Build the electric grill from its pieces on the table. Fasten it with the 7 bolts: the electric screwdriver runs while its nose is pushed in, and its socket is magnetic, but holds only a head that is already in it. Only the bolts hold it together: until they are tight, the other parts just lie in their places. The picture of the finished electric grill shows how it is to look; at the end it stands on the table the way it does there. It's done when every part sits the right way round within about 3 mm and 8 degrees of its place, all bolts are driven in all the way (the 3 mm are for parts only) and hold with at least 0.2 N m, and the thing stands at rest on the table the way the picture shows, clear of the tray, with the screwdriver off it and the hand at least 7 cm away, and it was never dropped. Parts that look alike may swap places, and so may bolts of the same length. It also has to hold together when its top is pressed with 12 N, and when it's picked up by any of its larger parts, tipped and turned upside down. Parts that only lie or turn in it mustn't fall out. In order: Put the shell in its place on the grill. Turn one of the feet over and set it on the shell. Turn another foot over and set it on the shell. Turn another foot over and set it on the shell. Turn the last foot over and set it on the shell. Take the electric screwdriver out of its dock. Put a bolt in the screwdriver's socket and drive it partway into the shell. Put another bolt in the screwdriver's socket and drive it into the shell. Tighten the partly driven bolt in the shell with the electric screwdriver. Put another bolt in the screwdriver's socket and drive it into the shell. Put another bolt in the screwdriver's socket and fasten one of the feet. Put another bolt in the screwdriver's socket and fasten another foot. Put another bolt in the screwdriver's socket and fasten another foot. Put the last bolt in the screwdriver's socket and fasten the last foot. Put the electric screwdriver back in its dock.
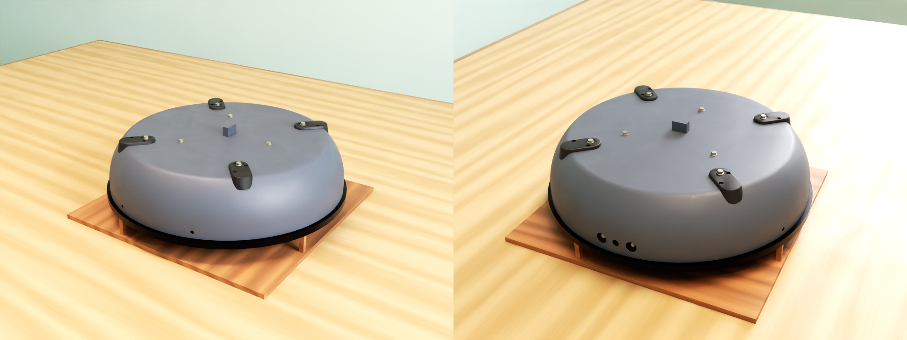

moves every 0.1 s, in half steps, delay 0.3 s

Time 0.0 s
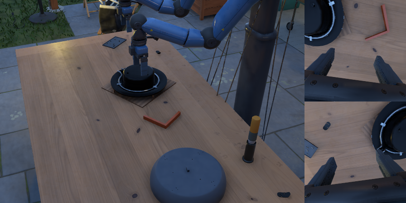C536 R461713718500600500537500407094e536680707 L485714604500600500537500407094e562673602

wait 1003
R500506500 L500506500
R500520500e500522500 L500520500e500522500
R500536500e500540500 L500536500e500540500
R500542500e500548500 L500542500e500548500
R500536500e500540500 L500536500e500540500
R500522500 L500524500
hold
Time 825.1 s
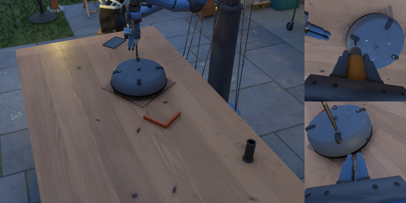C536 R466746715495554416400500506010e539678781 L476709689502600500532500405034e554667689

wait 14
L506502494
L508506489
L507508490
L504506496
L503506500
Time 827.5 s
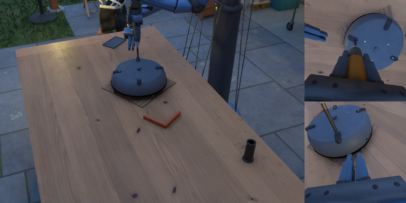C536 R466746715495554416400500506010e539678781 L477712687502600500532500405034e555668688

hold
hold
hold
hold
hold
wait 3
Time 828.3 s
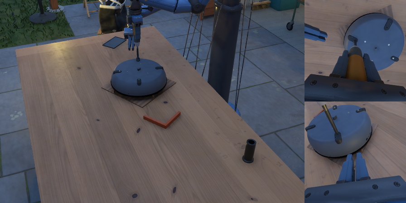C536 R466746715495554416400500506010e539678781 L477712687502600500532500405034e555668688

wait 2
L500502500
L500508500
L500510500
L501512501
L503514500
L501516499
L501514499
hold
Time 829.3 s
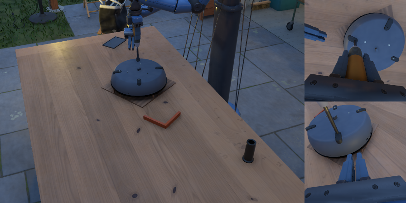C536 R467745715495554416400499506010e539678781 L477714687502600500532499405034e555668688

hold
hold
hold
hold
hold
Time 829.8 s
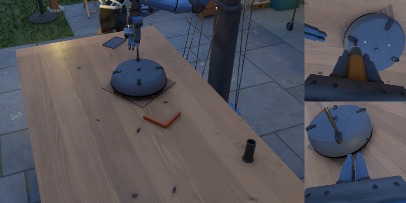C536 R467745715495554416400499506010e539678781 L477714687501600500532500405034e555668688

hold
hold
hold
hold
hold
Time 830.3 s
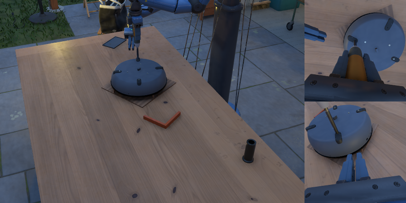C536 R467745715495554416400499506010e539678781 L477714687502600500532500405034e555668688

hold
hold
hold
hold
hold
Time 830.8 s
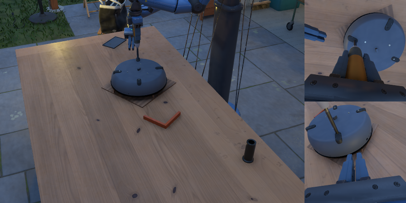C536 R467745715495554416400499506010e539678781 L477714687502600500532500405034e555668688

hold
hold
hold
hold
hold
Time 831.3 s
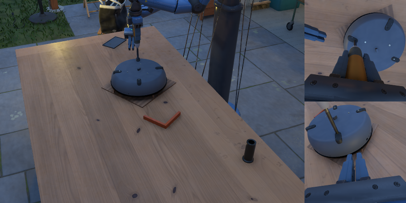C536 R467745715495554416400499506010e539678781 L477714687501600500532500405034e555668688

hold
hold
hold
hold
hold
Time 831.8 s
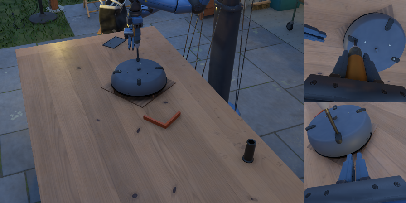C536 R467745715495554416400499506010e539678781 L477714687501600500532500405034e555668688

hold
hold
hold
hold
hold
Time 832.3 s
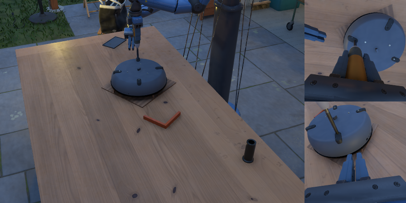C536 R467745715495554416400499506010e539678781 L477714687501600500532500405034e556668688

hold
hold
hold
hold
L500508500500502500500
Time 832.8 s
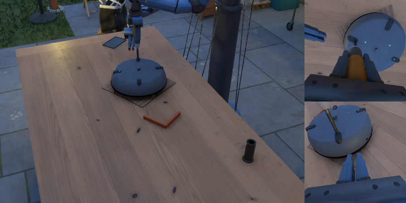C536 R467745715495554416400499506010e539678781 L477714687501600500532500405034e556668688

hold
hold
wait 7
L501502501
L501494501
L500486503
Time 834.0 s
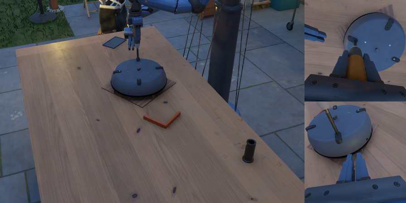C536 R467745715495554416400499506010e539678781 L477715687502600500531500405034e555668688

L499480504
L496474510
L495480517
L496486516
L499494507
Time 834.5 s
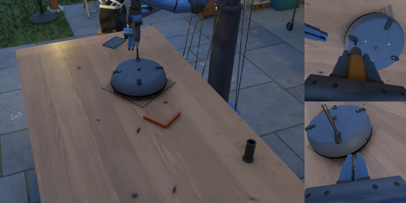C536 R466746715495554416400500506010e539678781 L477711688501600500531500405034e555668689

hold
L500498500
hold
hold
hold
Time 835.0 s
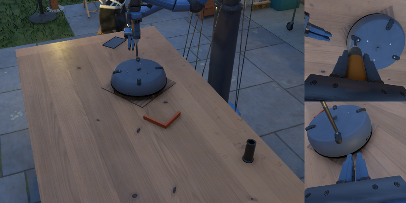C536 R466746715495554416400500506010e539678781 L476709690501600500531500405034e554667689

hold
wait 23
R501494501
R500484500
R500478500
R501478501
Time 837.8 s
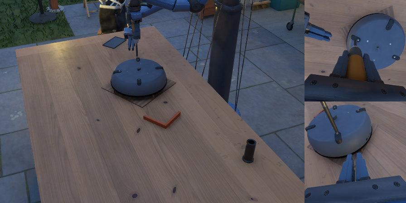C536 R466745715495554416400500506010e539678781 L476709690501600500531500405034e554667689

R501484501
R500492500
hold
hold
hold
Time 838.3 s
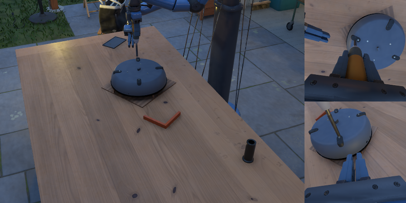C536 R466741715495554416400500506010e541678781 L476709690501600500531500405034e554667689

hold
B499498504
B495494517
B490489534
B486486546
B486485548
B489488540
